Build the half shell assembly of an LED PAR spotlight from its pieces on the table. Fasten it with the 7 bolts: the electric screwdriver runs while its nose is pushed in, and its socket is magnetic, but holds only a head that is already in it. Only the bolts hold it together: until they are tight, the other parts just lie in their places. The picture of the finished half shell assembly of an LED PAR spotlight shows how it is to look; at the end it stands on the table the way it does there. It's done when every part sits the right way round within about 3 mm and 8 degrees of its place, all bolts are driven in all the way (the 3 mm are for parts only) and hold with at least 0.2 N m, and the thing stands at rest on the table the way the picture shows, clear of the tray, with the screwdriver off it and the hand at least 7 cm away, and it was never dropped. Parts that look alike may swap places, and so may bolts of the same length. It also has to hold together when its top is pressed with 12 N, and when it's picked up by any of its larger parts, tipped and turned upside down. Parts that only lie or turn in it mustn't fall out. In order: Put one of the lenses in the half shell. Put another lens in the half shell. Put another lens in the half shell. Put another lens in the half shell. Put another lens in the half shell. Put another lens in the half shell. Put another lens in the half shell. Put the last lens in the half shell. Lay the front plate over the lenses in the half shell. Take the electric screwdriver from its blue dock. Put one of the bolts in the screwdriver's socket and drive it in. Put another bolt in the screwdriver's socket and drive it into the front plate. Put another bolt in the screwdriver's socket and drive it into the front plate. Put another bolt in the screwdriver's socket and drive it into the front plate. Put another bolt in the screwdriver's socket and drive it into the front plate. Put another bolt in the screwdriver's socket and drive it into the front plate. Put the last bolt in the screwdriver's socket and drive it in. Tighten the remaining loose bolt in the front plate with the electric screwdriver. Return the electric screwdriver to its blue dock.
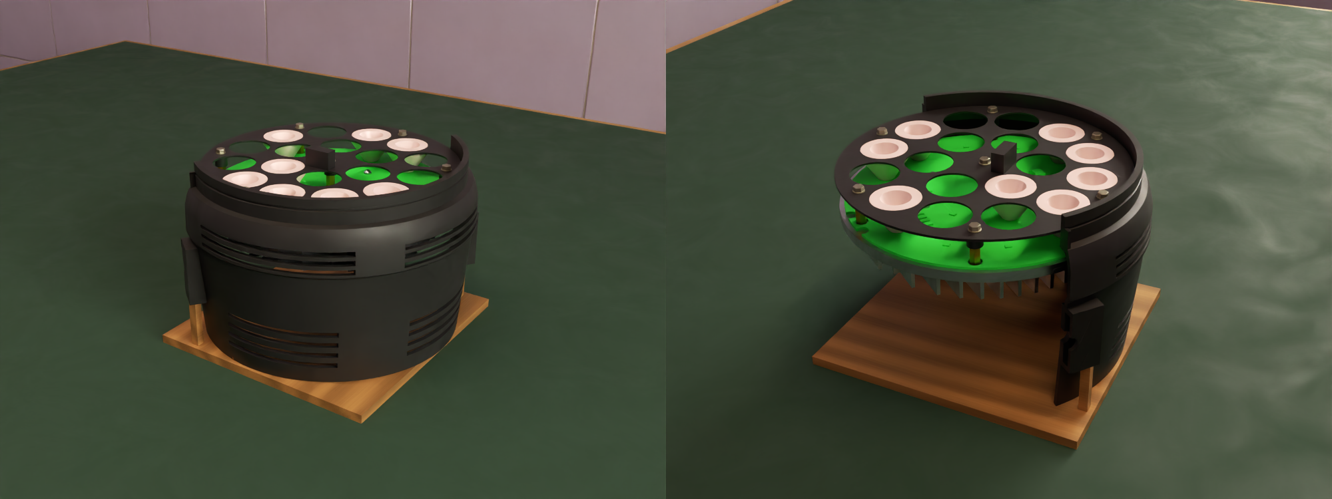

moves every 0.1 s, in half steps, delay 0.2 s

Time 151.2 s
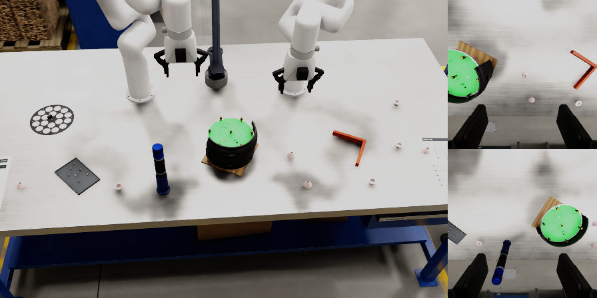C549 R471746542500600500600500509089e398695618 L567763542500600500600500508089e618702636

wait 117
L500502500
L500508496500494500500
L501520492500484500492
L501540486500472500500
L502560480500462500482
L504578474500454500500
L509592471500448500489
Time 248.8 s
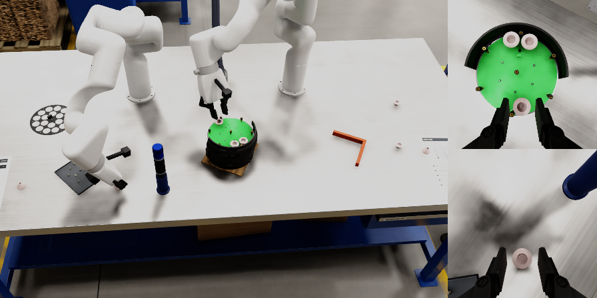C549 R414824488534590527562500422044e421715560 L502792543525589462417500444036e569694618

R500510500
hold
hold
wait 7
R498502500500500500471
hold
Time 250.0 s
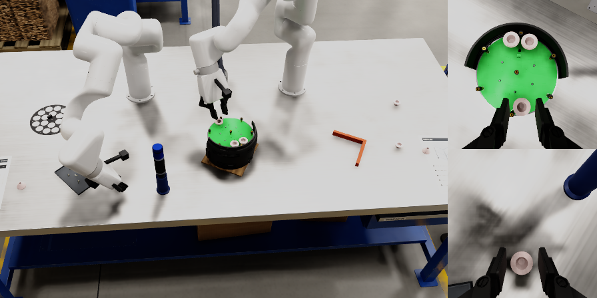C549 R414826488536589528563499422044e421717559 L502792543525589462417500444036e569694618

hold
hold
hold
hold
hold
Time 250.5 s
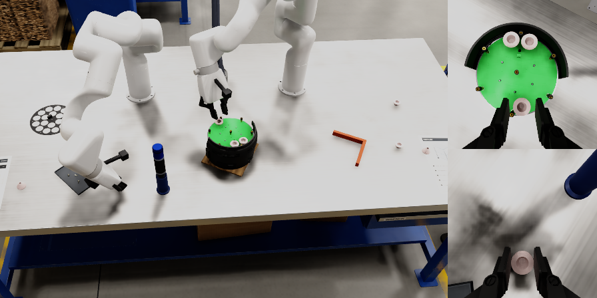C549 R414826488536589528563500422031e420717558 L502792543525589462417500444036e569694618

hold
hold
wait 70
R500494500 L502494500
R500486500 L502484500
R502472500 L510476497504500502500
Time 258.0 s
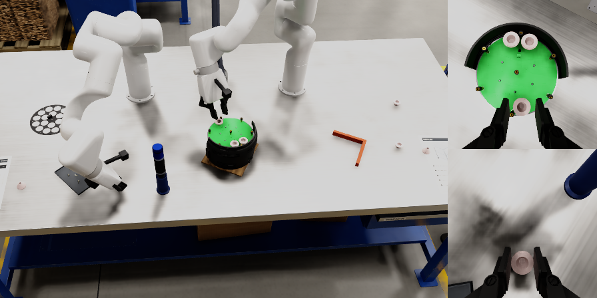C549 R414826488536589528563499422031e420717559 L502792543525589462417500444036e569694618

R502460500 L525474492509500507504
R502440502500502502500 L548474482517500509500
R502424504500504504500 L564476475523502514500
R509410511499508508500e512458549 L585488471527504516500
R518404520499512512500 L599502470527506516500
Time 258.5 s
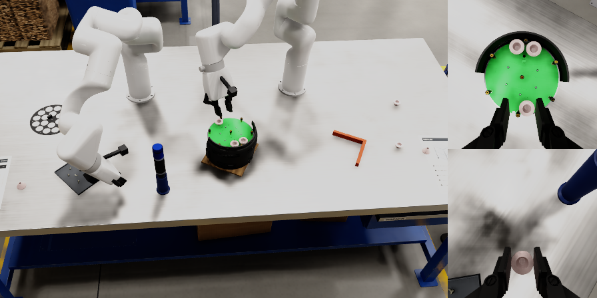C549 R415816488535589527562500421031e420711564 L509786541521593470416501445040e575693623

R528406528496518518500 L603510473525510514500
R531406537496526524500 L609504469521510512500
R542414544496532526500 L609504471517512509503
R550420554494540528500 L609506473515512507503
R555432559494546528500 L606510477512514505503
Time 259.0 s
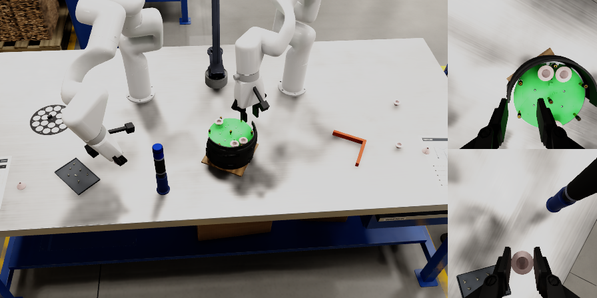C549 R421791495526595519547505412031e422698586 L534786533507599489413501452040e583692627

R563440562494552528500 L608510481508516505503
R567452566494560526500 L610512485508518505496
R568460570492566521500 L610510485506518504500
R568474570495570518500 L612510485504518502500
R571486562497570514500 L609510487502520500507
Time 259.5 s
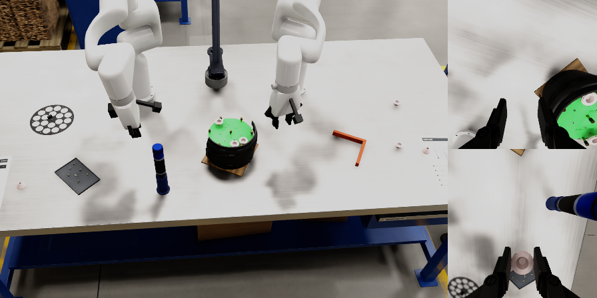C549 R436775511508599505500505400031e412692613 L563788528501600498406500465043e586692627

R574490556499572508500 L613512491502522500500
R574496554499572506500 L613514495502524500500
R574504548500574504500 L610516499500524500500
R579512543500572502500 L608514503498526498500
R581516537498572500500 L610512507498528498500
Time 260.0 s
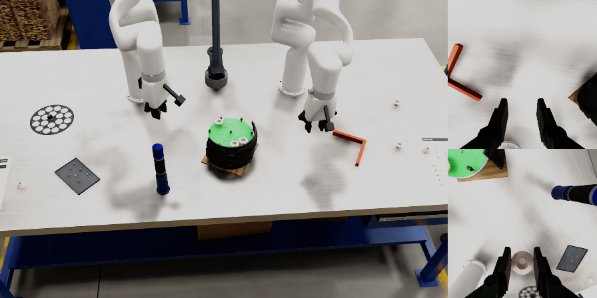C549 R454772527500600500440500420031e410693623 L592791526500600500401500484040e587692625

R583522537498572500500 L608514509498528498500
R589524534498574502500 L611518513498530498504
R592526528496574502500 L605518515498534498500
R594524522492572503500 L603518517498536498500
R597522516490570505500 L605518519498538498500
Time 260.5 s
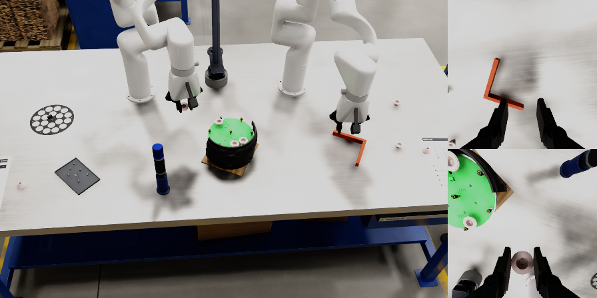C549 R477778536498600499404498474031e416692620 L621795528501600498401501510040e588693621

R603518513485568509500 L605520521500540498500
R603516511481568512500 L603522521500544498500
R609512513475566514500 L603524521498548498500
R606510509471562516500 L604528527500550498500e503516438
R592516508471552514500 L598530526502554498500
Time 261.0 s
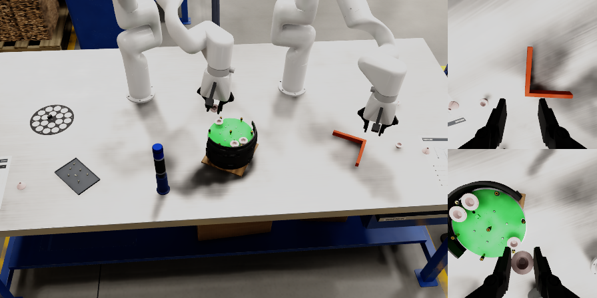C549 R503783540487599491407491536031e429694605 L648801534501600497411502545044e589695610

R574524506471542514500 L598534528502558498500
R550530504477530510500 L588540527502554500500
R530532501485518507500 L570548524504546500500
R512528495 L547548516502534500500
R502522498498502500500 L529544512500520500500
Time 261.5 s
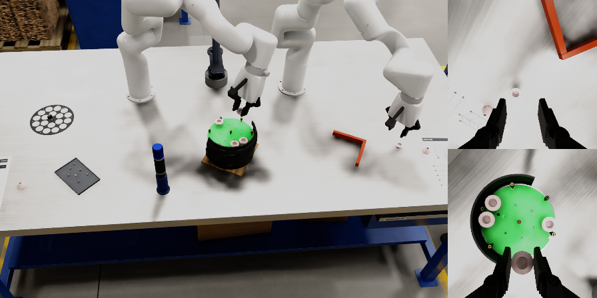C549 R522788542471593477428494570031e445701592 L672810541500600499442501581044e595702594

R500514502 L518536505500510500500
L506526501
L500512498
hold
L500502500
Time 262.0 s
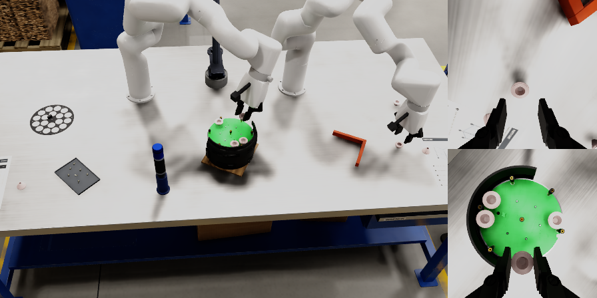C549 R523792542470592476430495571031e446702592 L678819543500600500453500588044e599705589

hold
hold
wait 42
R500502500
R500506500
R500510500
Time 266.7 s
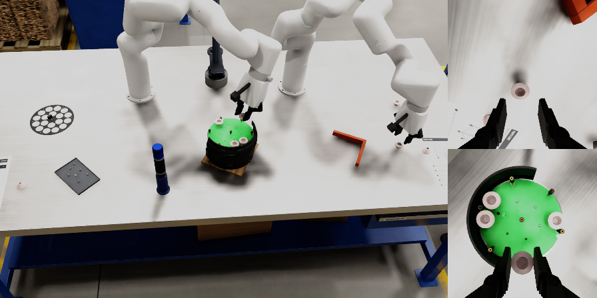C549 R523792542470592476430495571031e446702592 L678819543500600500453500588044e599705589

R500512500
R500512500
R500512500
R500512498
R500512498
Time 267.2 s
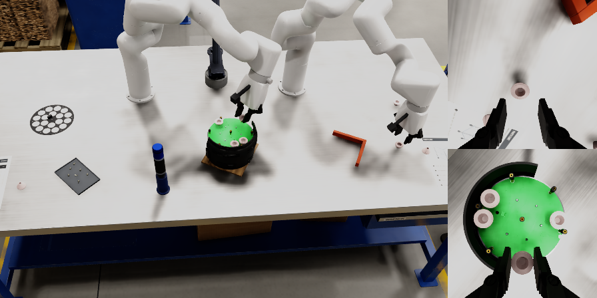C549 R523795542470592476430495571031e447702591 L678819543500600500453500588044e599705589

R500514500
R500512500
R500512500
R500512500
R500512500
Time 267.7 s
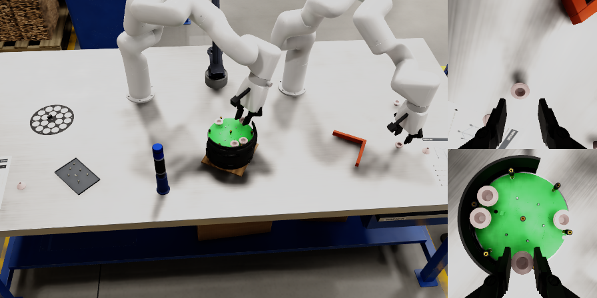C549 R523798542470592476430495571031e448703590 L678819543500600500453500588044e599705589

R500512500
R500510500
R498508500
R500500500
hold
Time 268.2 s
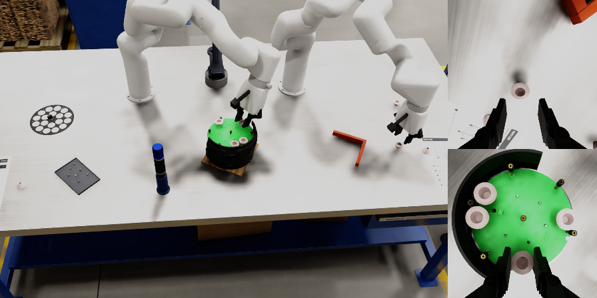C549 R523800542470592476430495571031e448703590 L678819543500600500453500588044e599705589

hold
hold
hold
hold
hold
R500500500500500500515
R500500500500500500505
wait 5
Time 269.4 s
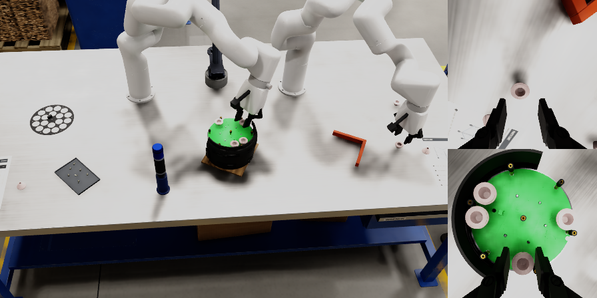C549 R523801542470592476430495571036e448703590 L678819543500600500453500588044e599705589

R500496500
R500490498
R500474498
R500462500
R500462500
R500472500
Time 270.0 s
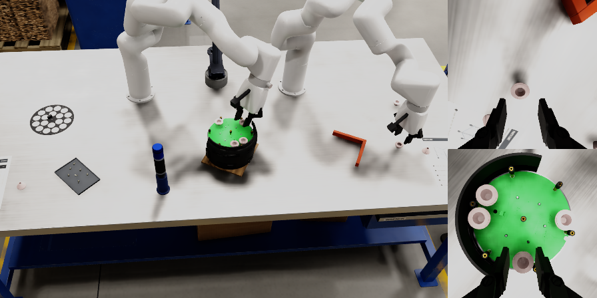C549 R523797542470592476430495571036e447702591 L678819543500600500453500588044e599705589

R498486500
hold
hold
hold
hold
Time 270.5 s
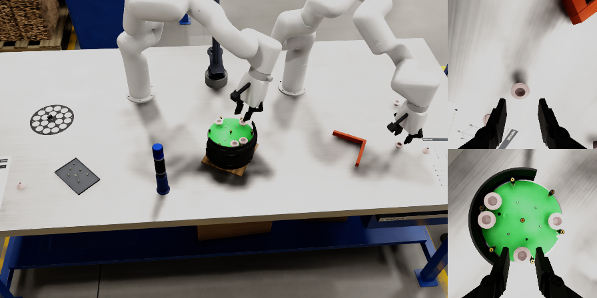C549 R523792542470592476430495571036e446702592 L678819543500600500453500588044e599705589

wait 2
L500500500498500504500
L498502498495500510500
L498506496488500521500
L493510491481500539500
L494512496476500546500
